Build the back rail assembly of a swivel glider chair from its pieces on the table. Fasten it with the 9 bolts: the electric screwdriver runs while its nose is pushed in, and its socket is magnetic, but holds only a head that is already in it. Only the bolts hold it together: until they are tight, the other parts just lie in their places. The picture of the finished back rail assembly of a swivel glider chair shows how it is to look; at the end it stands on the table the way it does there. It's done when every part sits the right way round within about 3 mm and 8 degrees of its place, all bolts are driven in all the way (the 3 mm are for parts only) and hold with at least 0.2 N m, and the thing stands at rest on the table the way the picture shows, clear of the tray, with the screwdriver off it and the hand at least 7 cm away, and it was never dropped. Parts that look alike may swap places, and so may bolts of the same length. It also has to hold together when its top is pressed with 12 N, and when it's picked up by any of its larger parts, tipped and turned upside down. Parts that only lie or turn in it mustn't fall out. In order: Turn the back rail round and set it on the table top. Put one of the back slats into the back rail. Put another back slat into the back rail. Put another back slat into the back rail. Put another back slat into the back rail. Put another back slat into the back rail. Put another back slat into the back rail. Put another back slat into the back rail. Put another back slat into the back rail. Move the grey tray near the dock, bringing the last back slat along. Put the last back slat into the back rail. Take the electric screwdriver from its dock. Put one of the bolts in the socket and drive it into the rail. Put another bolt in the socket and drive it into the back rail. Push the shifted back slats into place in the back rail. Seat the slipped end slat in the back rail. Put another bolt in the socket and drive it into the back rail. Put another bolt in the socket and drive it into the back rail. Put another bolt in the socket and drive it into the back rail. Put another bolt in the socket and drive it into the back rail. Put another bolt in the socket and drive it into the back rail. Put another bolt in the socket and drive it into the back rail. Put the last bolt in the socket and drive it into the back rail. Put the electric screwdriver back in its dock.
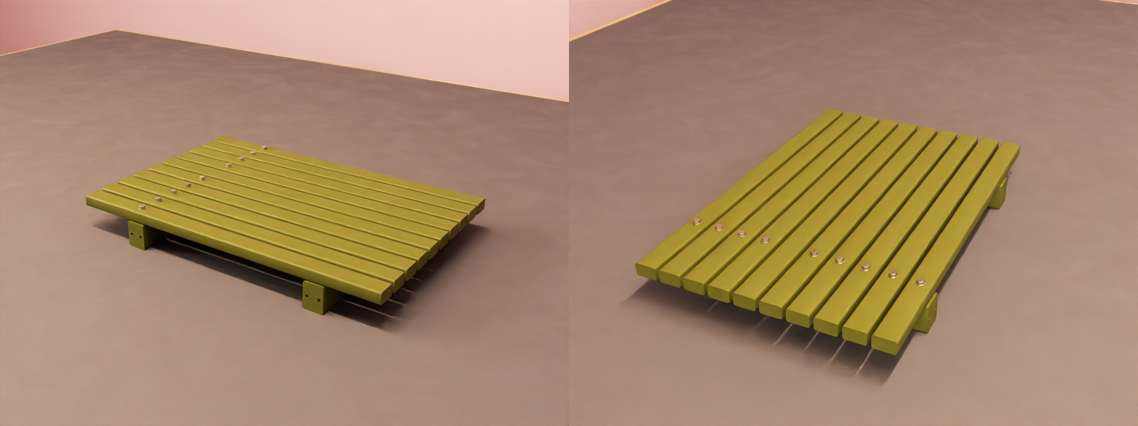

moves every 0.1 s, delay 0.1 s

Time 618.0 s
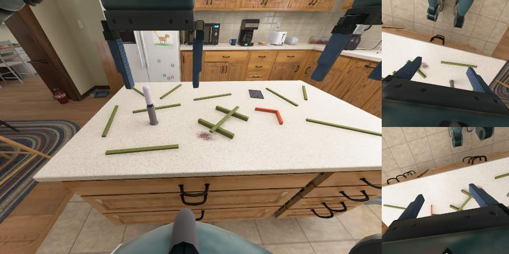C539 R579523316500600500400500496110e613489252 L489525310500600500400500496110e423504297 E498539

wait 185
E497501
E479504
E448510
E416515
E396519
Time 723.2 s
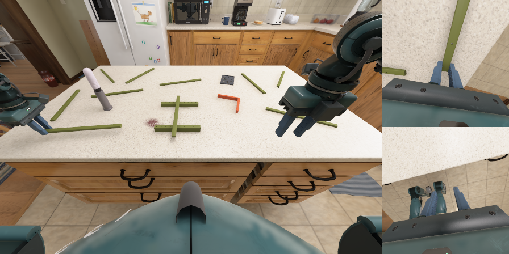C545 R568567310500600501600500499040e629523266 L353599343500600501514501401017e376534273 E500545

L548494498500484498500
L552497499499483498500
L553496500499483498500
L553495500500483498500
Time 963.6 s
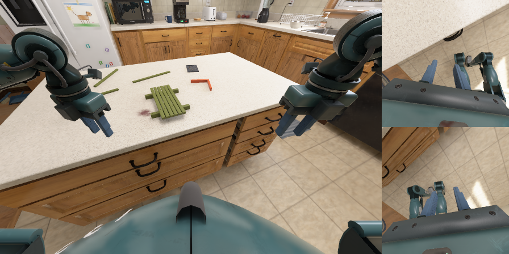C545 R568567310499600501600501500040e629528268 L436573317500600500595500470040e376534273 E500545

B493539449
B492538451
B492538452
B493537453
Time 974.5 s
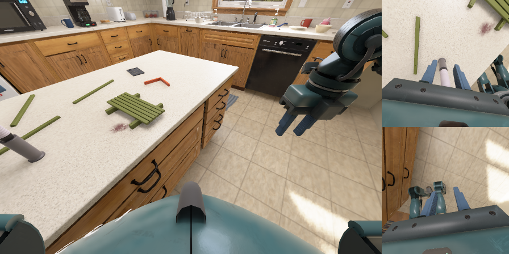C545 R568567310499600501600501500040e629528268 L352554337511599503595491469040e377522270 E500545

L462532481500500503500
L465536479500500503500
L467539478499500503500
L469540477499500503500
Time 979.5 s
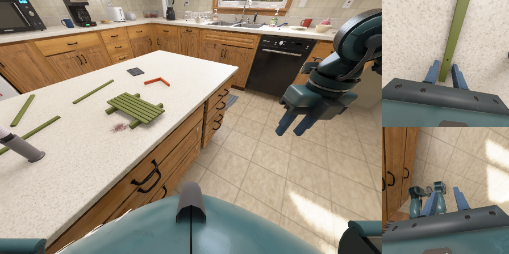C545 R568567310499600501600501500040e629528268 L315607312500600500595500469031e372542265 E500545

L500500500500500500500
L500500500
hold
hold
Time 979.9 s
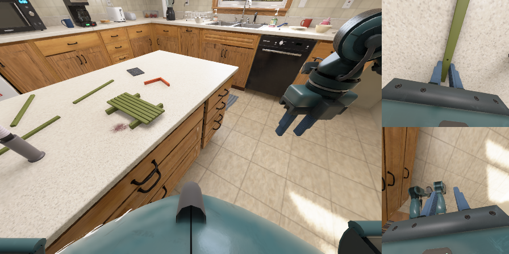C545 R568567310499600501600501500040e629528268 L315607312500600500595500469017e372542265 E500545

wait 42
R495499502500500502500 L500493500
R487497505500500504500 L500482500
R479493508500500507500 L503471502
R472490511500500509500 L507464506501500499500
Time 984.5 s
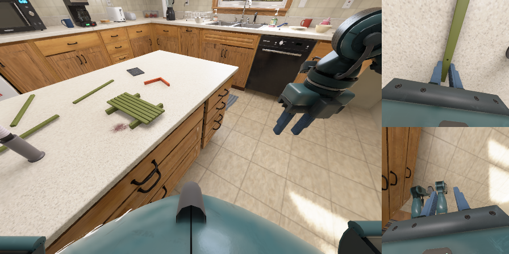C545 R564566312495600501600505500040e627527271 L315602312500600499595500469017e372540264 E500545

R467488513500500511500 L514460513502499498500
R464487514500500512500 L521460520502499497500
R463487514500500512500 L525460524502499497500
R463488514500500512500e488494516 L527461526502499497500
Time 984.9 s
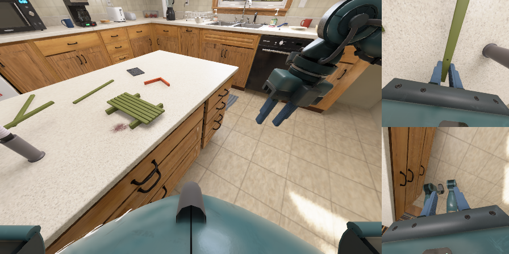C545 R550560317479598500598521500040e622525279 L322585319502600502595498470017e372534264 E500545

R463488513500500512500 L528461526503498497500
R464488514501500513500 L528461526503499497500
R464488515501500513500 L527461526503499497500e511480517
R463487516500500513500 L528461526503499497500
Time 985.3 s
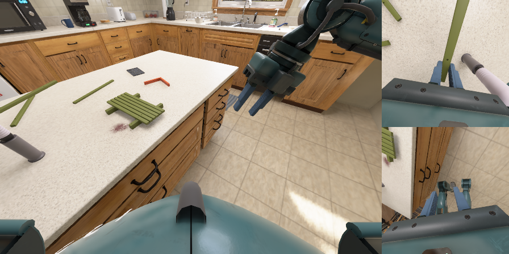C545 R534555323462593500593538500040e616524286 L333569330506600506596495471017e376527269 E500545

R462487515500501512500 L529461524502498497500
R462487514500501512500 L530463522502498496500
R463487514500500512500 L532463521502499496500
R464487513501500513500 L534464520502499497500
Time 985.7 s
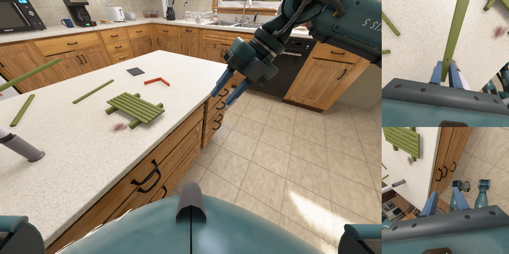C545 R518549330446584500584554500040e609524294 L346552340511599509596492474017e382518277 E500545

R464486513501500513500 L536465519501499497500
R464487513500500512500e483501514 L537466518501499497500
R465487514500500512500 L538467517501499497500
R468488512500500511500 L539468516501499497500
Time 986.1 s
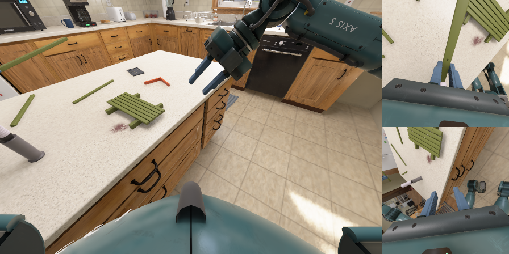C545 R504545335434575500575566500040e603525298 L359539347515598511596489475017e388513282 E500545

R474490510500501509500 L541469513500498497500
R480492508501501507500 L542469510500498497500
R488495505501500505500 L543472506500499497500e514485501
R495498502 L545474504499499498500
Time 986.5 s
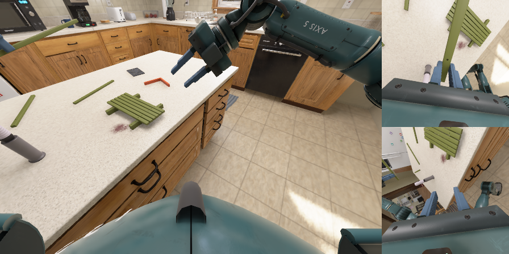C545 R492541339424565501565576500040e596527303 L377526353518598512596485477017e395507286 E500545

L547476501499498498500e509484496
L549477499499498498500
L550482495498498499500
L551487492497498500500
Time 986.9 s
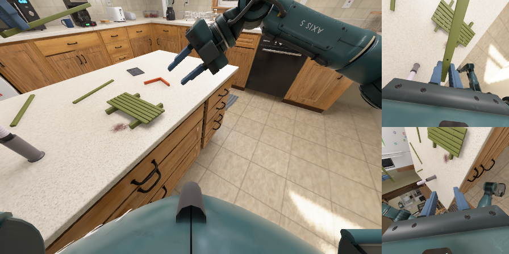C545 R491539340423564501564577500040e596527304 L400513353521597510596482480017e400498284 E500545

L551492487497498500500e496491488
L550498483497497501500
L547505479497497502500
L545511476497497503500
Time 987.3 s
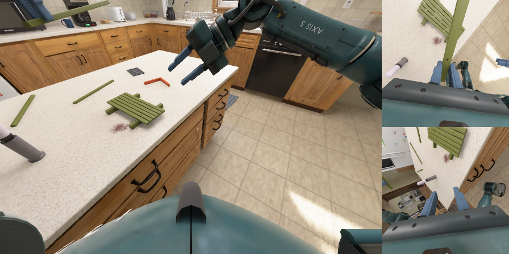C545 R491540340423564501564577500040e596527304 L421512347518598506597483485017e398496280 E500545

L539518475497496503500
L534526474497496504500
L528534474497496505500e490503490
L523539473498496505500
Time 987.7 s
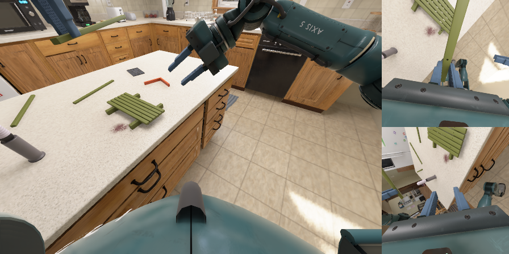C545 R491540340423564501564577500040e596527304 L438521336511599503599489491017e394496276 E500545

L521541473498496505500
L519540474498496505500
L517536478498496505500
L514527484499497503500
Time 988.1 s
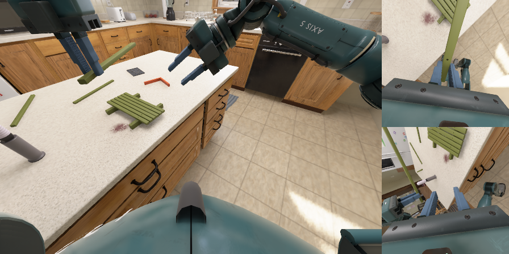C545 R491540340423564501564577500040e596527303 L446536326504600501600496497017e392498274 E500545

L509516490499498502500
L504507496
hold
hold
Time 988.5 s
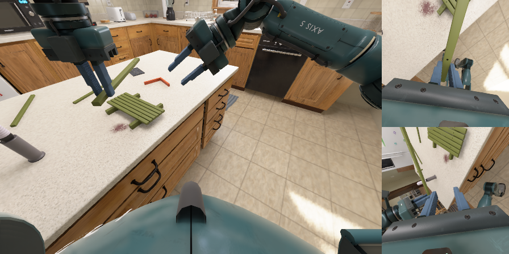C545 R491540340423564501564577500040e596527303 L450544321500600499600500500017e392499275 E500545

hold
hold
L500499500501500500500 B500500505
B501499515
B502498527
